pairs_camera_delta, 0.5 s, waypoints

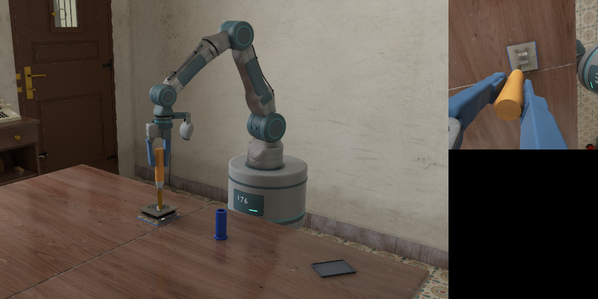R -221 49 1761, -2 96 27, 92 -9 39, 32. Base. Camera 1505, 1 -96 -27

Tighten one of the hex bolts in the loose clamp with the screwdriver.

position x=-1 y=+7 z=+2 rotation rx=+0.0 ry=+0.0 rz=+0.1 grip=-32
